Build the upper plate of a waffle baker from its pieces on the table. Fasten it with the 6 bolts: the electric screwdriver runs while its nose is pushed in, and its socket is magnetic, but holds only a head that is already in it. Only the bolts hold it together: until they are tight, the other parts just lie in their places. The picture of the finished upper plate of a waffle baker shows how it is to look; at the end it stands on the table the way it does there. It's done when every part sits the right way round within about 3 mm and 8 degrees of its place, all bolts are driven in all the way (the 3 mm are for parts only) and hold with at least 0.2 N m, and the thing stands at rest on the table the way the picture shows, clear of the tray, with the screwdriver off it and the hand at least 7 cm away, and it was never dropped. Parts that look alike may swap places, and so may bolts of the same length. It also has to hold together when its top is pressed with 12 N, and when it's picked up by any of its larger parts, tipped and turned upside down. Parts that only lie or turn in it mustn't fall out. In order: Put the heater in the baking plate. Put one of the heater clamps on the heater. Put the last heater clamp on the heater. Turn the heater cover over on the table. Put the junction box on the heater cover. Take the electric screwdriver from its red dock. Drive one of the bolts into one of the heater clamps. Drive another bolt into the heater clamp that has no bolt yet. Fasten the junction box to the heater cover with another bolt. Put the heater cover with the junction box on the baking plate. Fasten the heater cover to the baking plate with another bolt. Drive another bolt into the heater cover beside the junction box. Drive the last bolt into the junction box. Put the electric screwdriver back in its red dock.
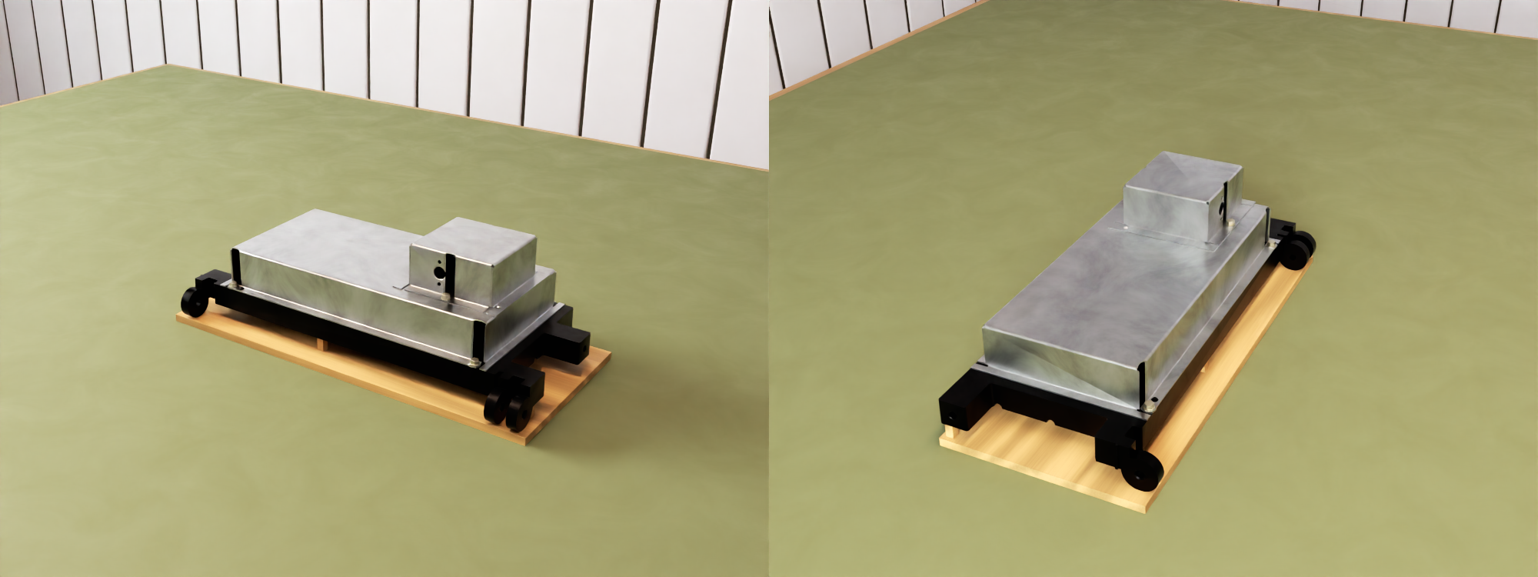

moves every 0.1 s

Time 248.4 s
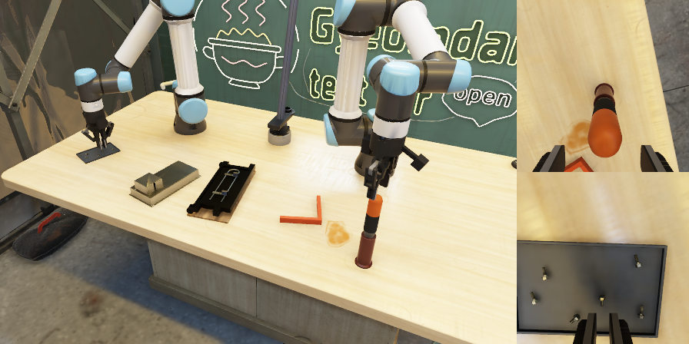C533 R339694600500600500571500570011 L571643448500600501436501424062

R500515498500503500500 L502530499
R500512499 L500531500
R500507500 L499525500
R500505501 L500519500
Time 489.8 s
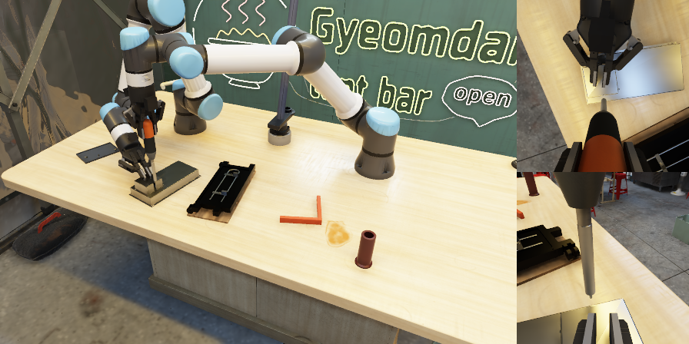C533 R402684529554549431421500438011 L412640522497600502571501570035

L499517501
L499516501
L499512501
L499508501
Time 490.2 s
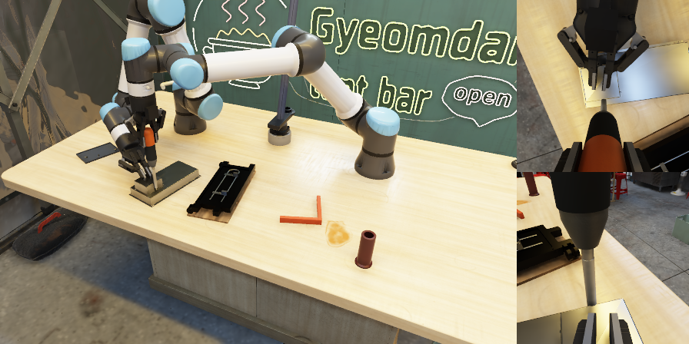C533 R402684529554549431421500438011 L411647522497600502571501570035

L500504501
L500501500
hold
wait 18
L499499500
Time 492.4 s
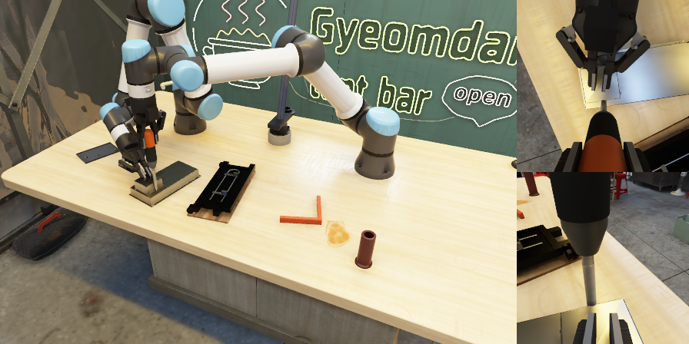C533 R402684529554549431421500438011 L411648523497600502571501570035

L499500500
hold
L500500500
L500500500
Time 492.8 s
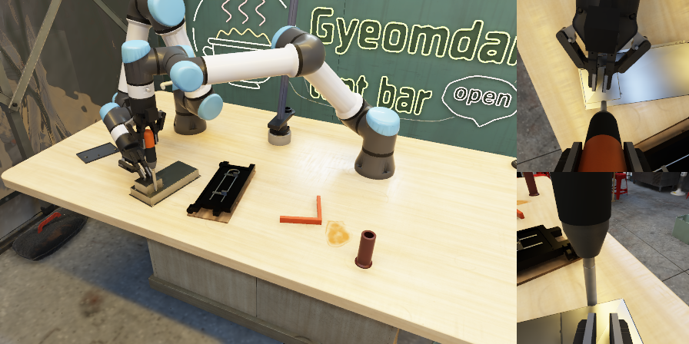C533 R402684529554549431421500438011 L411649523497600502571501570035

hold
L500500500
L500500500
L500500500
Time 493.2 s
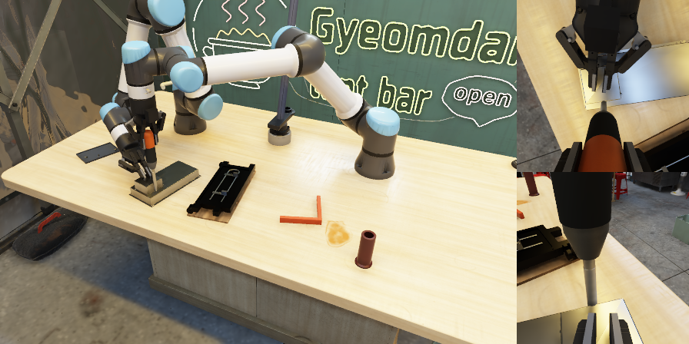C533 R402684529554549431421500438011 L411649523497600502571501570035

L500500500
L499500500
L499500499
L501501499500499500500
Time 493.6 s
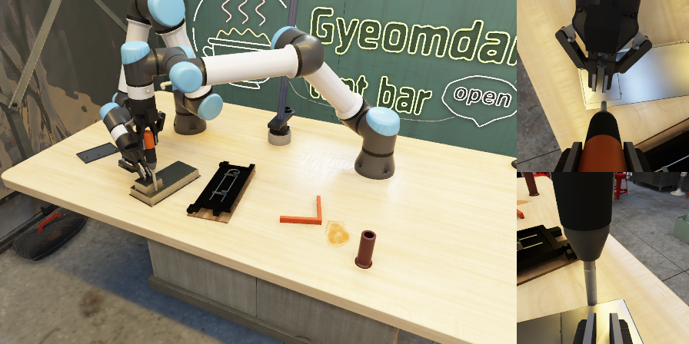C533 R402684529554549431421500438011 L411649523497600501571501570035

L501501500
L500500502
hold
L500500500
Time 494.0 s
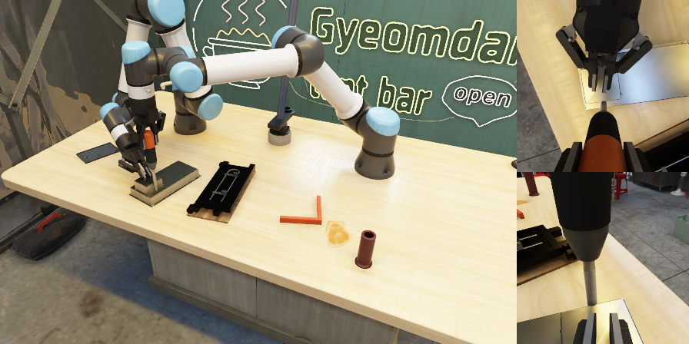C533 R402684529554549431421500438011 L411649523497600501571502571035

hold
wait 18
L500501500
L500502500
L500504500
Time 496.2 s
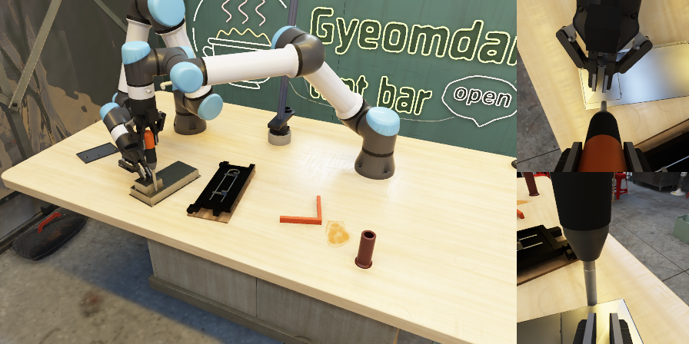C533 R402684529554549431421500438011 L411649523497600501571501571035

L500505500
L500505500
L500505500
L500505500
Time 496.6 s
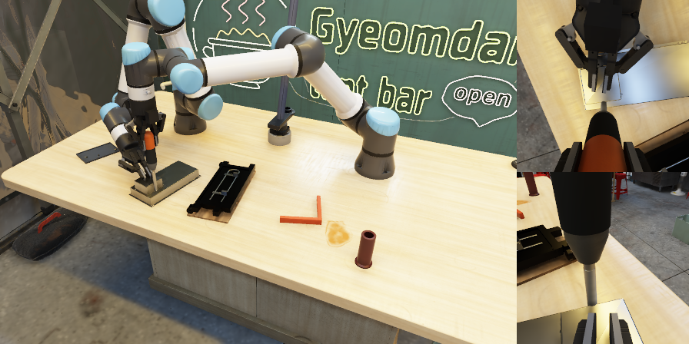C533 R402684529554549431421500438011 L411650523497600501571501571035

hold
L500505500
hold
hold
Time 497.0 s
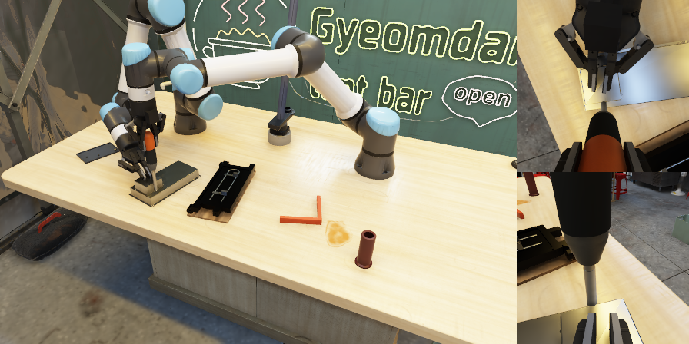C533 R402684529554549431421500438011 L411650523497600501571501571035

hold
L500505500
hold
L499505500
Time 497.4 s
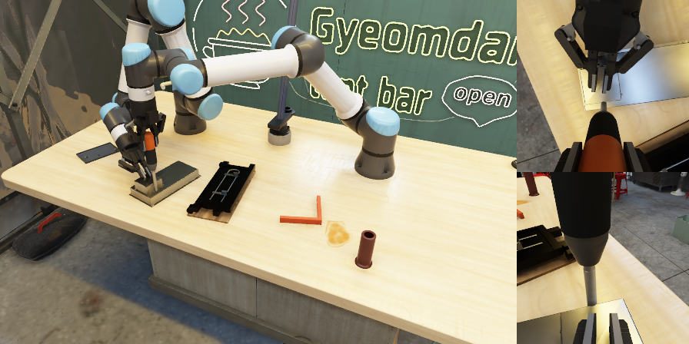C533 R402684529554549431421500438011 L411651523497600501571501571035

hold
hold
L500505500
hold
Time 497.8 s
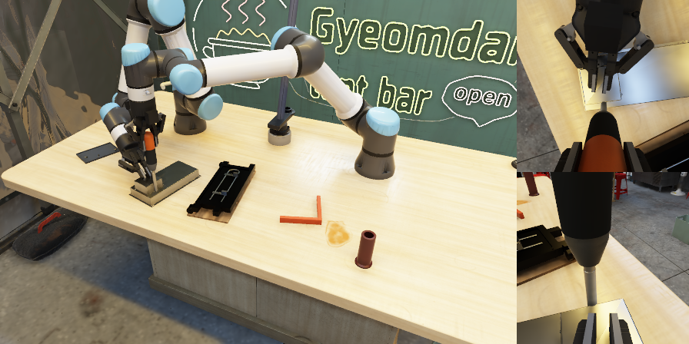C533 R402684529554549431421500438011 L411651523497600501571501571035

L500505500
hold
hold
L500505500
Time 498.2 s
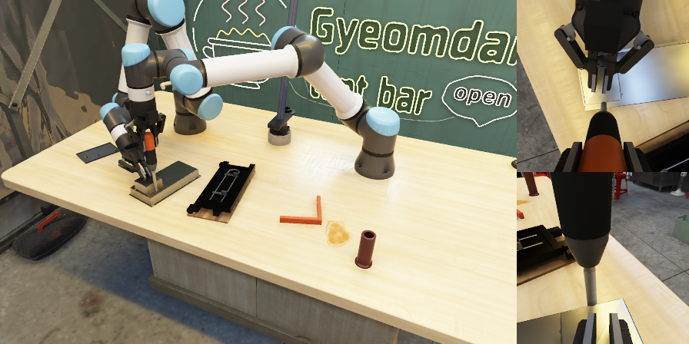C533 R402684529554549431421500438011 L411651523497600501571501571035

hold
L500505500
hold
hold
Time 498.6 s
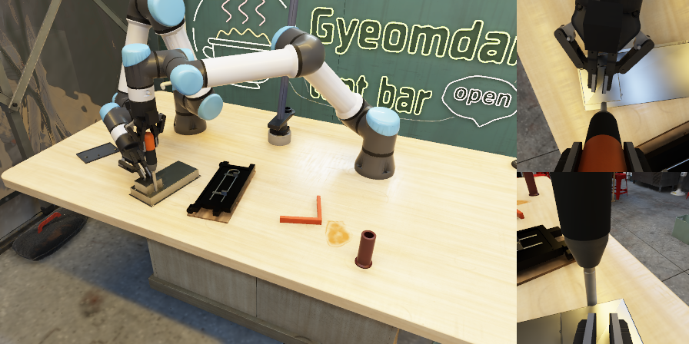C533 R402684529554549431421500438011 L411651523497600501571501571035

L500505500
hold
hold
hold
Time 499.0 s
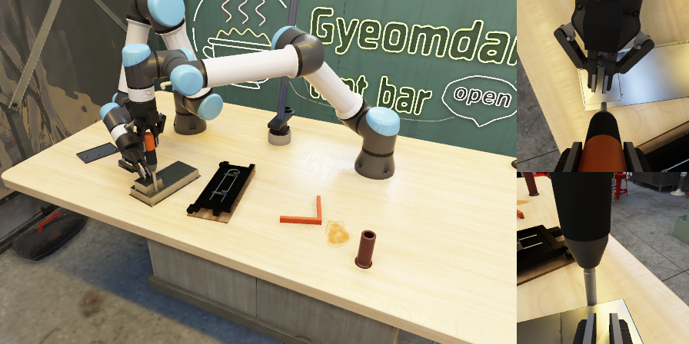C533 R402684529554549431421500438011 L411651523497600501571501571035

hold
hold
hold
hold
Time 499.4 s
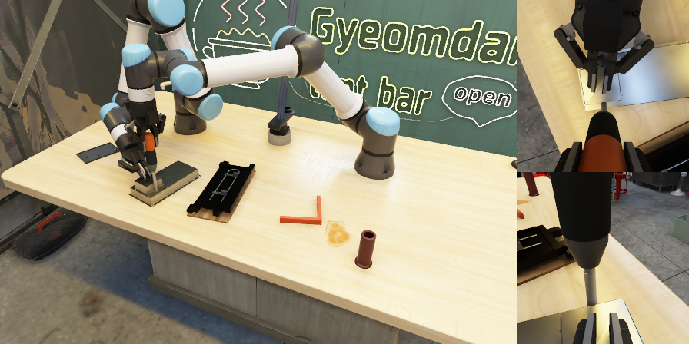C533 R402684529554549431421500438011 L411651523497600501571501571035

hold
hold
L500504500500501500500
hold
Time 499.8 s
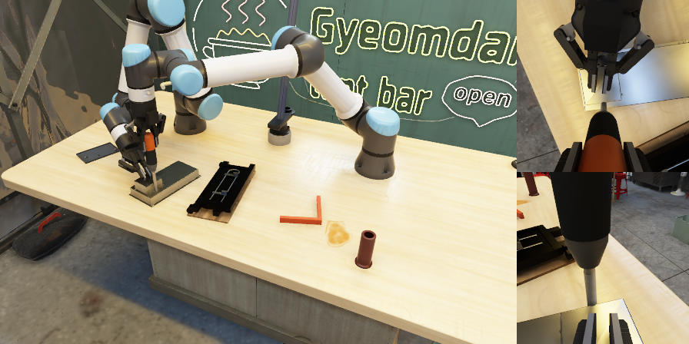C533 R402684529554549431421500438011 L411651523497600501571501570035

L500503500
L499500500
L499493499
L500485499
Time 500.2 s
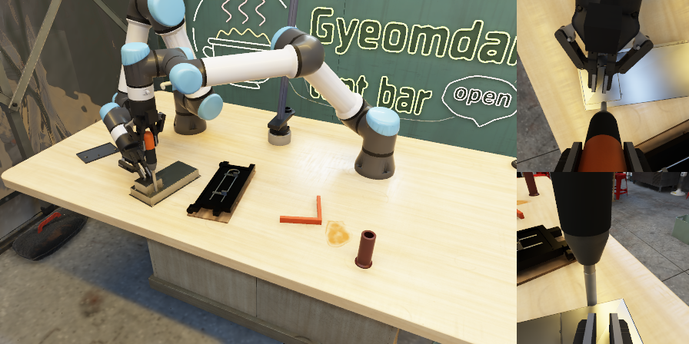C533 R402684529554549431421500438011 L411650523497600501571501570035

L500476500
L500469500
L501477500
L500488500
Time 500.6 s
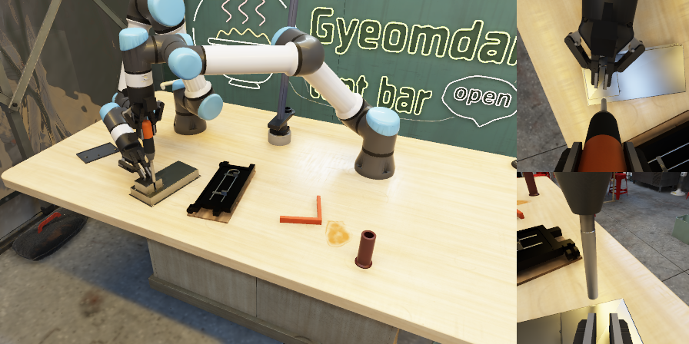C533 R402684529554549431421500438011 L411640523497600501571502570035

hold
hold
hold
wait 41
R501501501 L501498500
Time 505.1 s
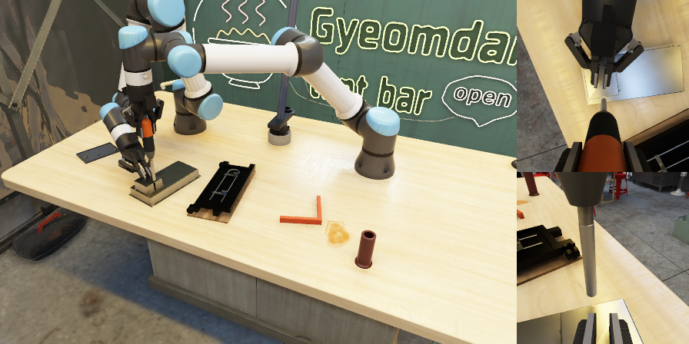C533 R402684529554549431421500438011 L411639523497600501571501570035

R501499501501500501500 L503495501
R501494500504499504500 L510491503
R501490499507498509540 L520489506
R501489499513497516540 L533488511500500500500
